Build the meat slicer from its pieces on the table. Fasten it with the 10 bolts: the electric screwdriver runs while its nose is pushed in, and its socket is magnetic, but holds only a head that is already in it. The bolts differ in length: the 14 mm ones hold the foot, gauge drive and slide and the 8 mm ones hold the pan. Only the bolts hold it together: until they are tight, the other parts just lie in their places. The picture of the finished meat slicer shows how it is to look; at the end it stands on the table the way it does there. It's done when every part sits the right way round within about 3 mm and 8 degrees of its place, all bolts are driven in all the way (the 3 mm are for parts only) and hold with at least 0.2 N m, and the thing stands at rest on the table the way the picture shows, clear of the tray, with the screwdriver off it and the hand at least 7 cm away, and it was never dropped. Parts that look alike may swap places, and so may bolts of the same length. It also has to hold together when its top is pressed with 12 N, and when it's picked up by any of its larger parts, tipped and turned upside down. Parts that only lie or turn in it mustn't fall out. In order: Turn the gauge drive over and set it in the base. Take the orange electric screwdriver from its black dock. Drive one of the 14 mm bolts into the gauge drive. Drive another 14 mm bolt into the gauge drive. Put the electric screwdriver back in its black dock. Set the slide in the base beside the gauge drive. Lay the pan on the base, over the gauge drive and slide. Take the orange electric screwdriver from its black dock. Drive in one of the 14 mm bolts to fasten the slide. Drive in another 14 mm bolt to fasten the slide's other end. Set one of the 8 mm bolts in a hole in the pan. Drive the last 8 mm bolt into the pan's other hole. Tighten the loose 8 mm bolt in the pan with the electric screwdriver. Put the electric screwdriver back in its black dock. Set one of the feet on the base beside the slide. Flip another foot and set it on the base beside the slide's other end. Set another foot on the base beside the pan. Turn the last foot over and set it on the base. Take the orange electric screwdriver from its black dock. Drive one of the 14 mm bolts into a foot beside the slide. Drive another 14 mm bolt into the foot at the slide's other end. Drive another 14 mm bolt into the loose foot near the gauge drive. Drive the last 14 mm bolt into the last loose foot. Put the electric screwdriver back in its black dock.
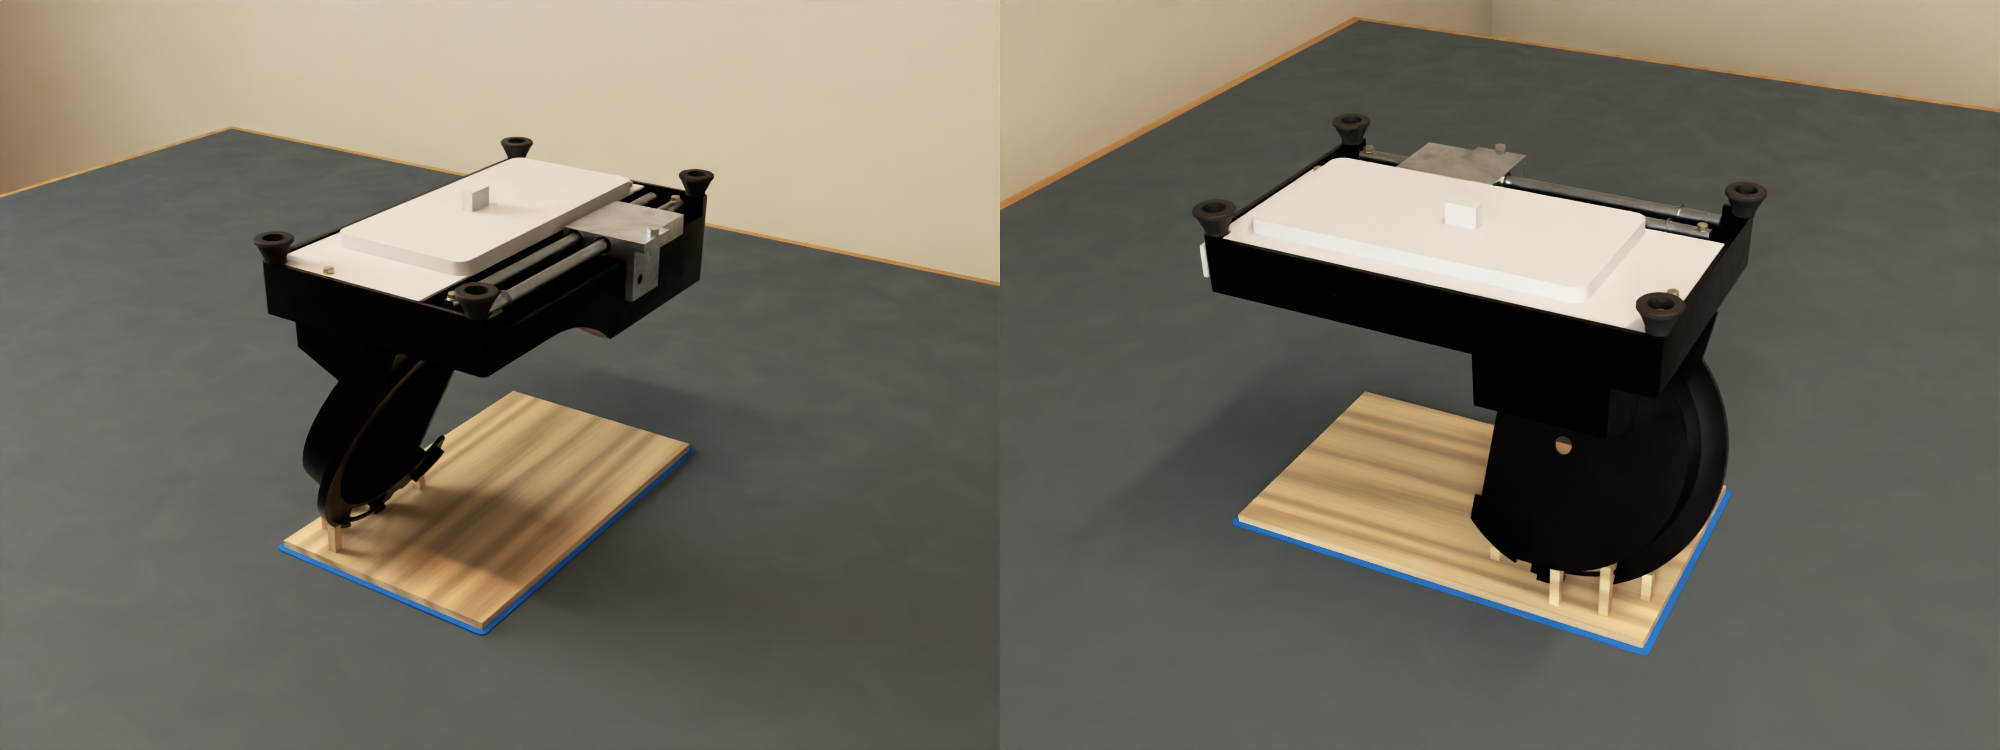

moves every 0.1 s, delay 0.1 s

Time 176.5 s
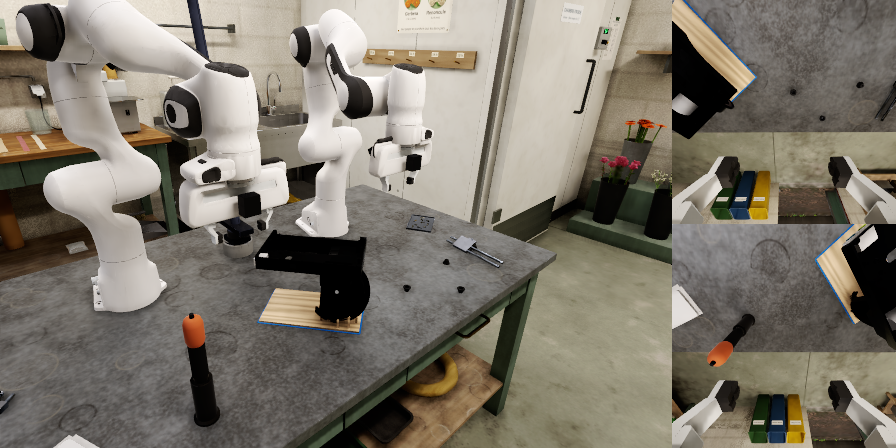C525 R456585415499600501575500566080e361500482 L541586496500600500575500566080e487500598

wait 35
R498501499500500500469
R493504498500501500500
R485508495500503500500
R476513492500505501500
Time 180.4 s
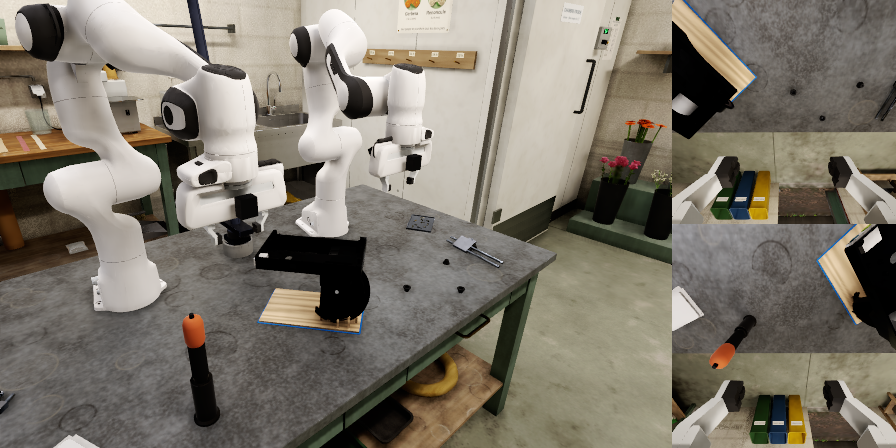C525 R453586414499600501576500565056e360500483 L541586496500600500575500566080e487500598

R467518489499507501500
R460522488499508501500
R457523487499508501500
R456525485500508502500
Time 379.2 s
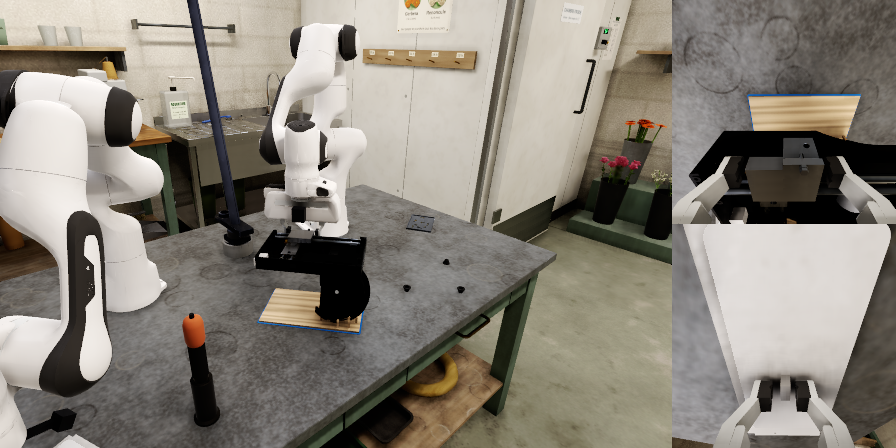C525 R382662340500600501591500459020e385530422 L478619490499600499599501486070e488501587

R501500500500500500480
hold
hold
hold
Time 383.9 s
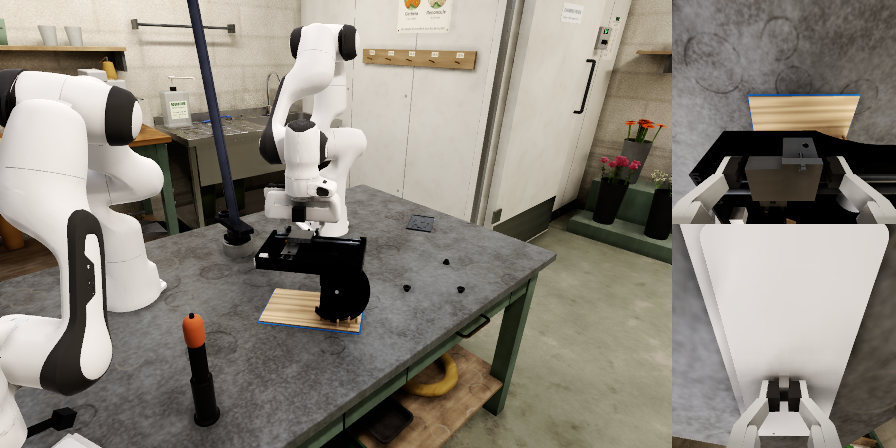C525 R382660340500600501591500459007e385528423 L478618491499600499599501486070e488501588

R501474504500499500500 L500484500
R500469512501496499500 L503478500500499500500
R500468523501494499500 L508474501500498500460
R500467533501492499500 L519476504500495500460
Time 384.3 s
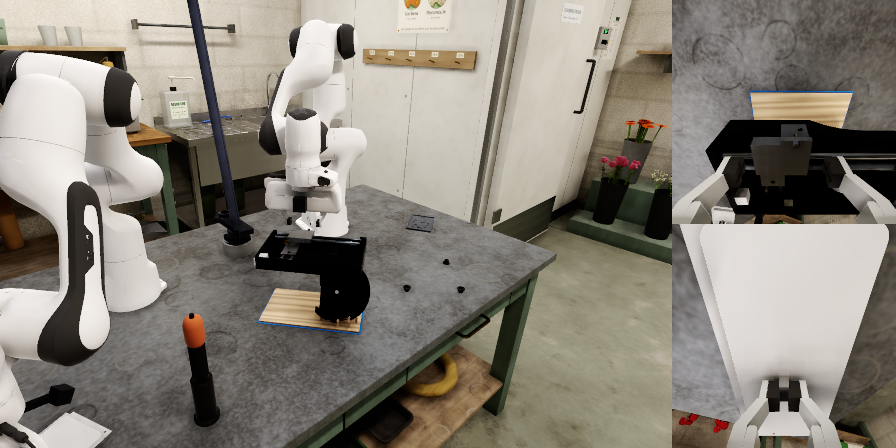C525 R382648345501600501593499463007e381519432 L479609491499600499599501487070e487500595

R502469541501490499500 L530481506500491500460
R502470543501488499500 L539487510500488500500
R503472544502488499500 L543491515500487499460
R505472545502488499500 L546492518500486499467
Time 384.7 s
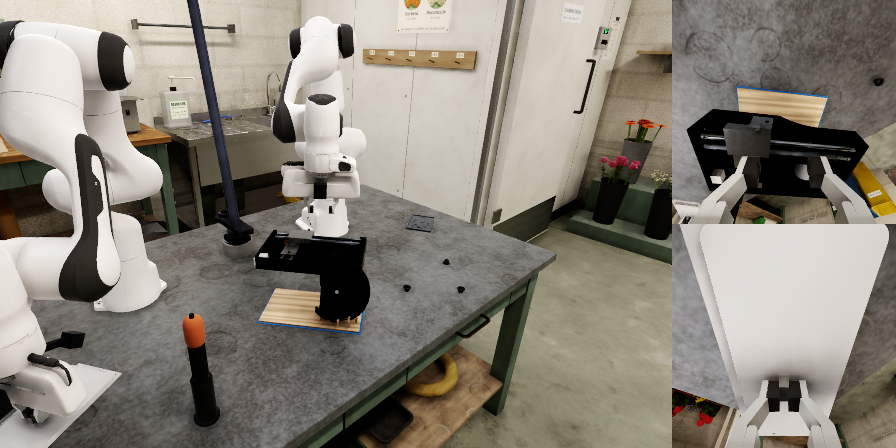C525 R384635363502600502598498479007e372507449 L495603494499600498600501503030e486500602

R508473547502487499500 L547491520500485499500
R510473546502486499500 L548493522500485499500
R512474545502486499500 L549495525500485499500
R515475545501485499500 L548497527500484499500
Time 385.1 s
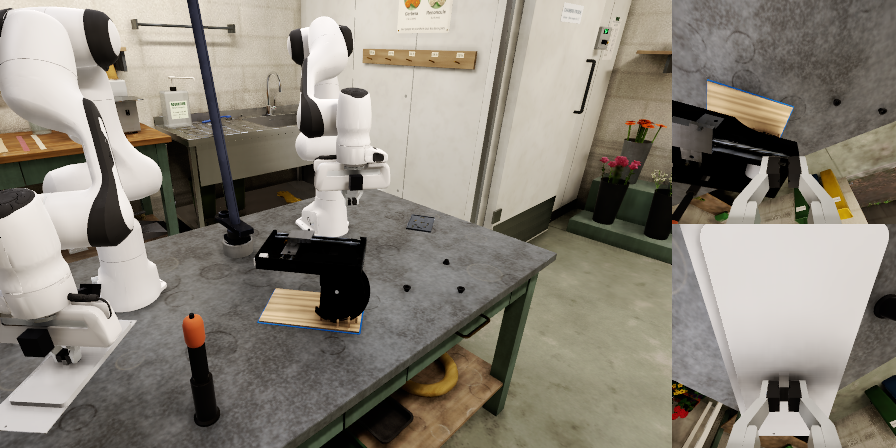C525 R389624382503600504600497499007e357501469 L516600502500600498597500524007e484501609

R518476544501485499500 L547498529500484499500
R519477542502485499500 L544501533500484499500
R520478541502484499500 L541503536500483499500
R523479541501484499500 L538505536500483499500
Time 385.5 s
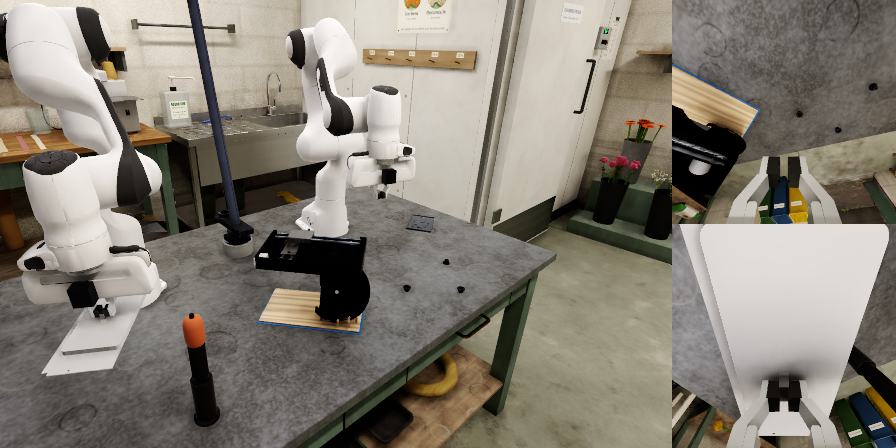C525 R398615400503600505598496521007e344501485 L535600515501600497588500547007e482502613

R526481542501484499500 L536506536500484499500
R529483542501483499500 L535507537500483498500
R530485542501483499500 L534508538501483498500
R531488542501483500500 L532509538501483499500
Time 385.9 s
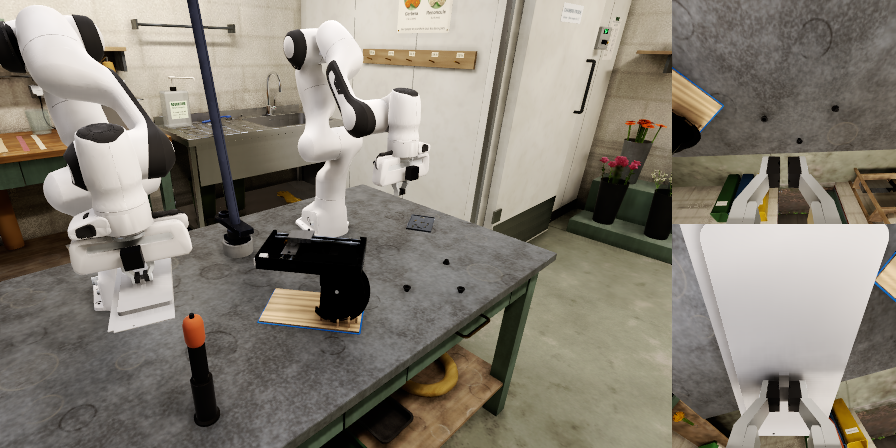C525 R410607417503600506590495544007e334505494 L551603530503600498574500567007e479503614

R532490541501483500500 L531510538500483499500
R535491541501483499500 L531513538500484499500
R536491541501483499500 L530515539500484499500
R537493538500482500500e506496484 L530518540500484499500
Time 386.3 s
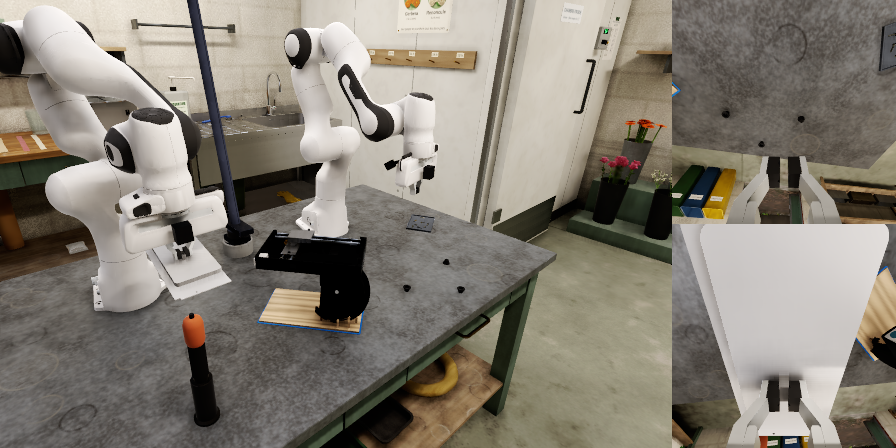C525 R425604434501600507576495565007e332506492 L565608546503600498556500583007e479502611

R539496535500482499500 L529519541500484498500
R542498534500483499500 L527520542500484498500
R543499534499483499500 L525521542500484499500
R544500531499484500500 L522523542501485499500
